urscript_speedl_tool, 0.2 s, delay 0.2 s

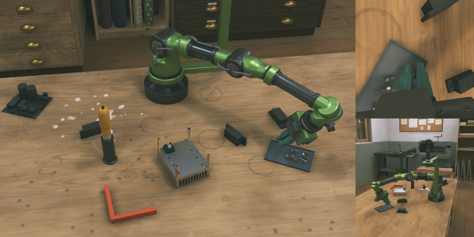R 343 1025 1056, -45 85 28, -25 -42 87, 11. Camera 1070, 0 66 75, 100 0 0

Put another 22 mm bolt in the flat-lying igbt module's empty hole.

speedl(in_tool([-0.037, 0.025, 0.007, -0.16, -0.15, -0.68]), a=5)
rq_move(255)
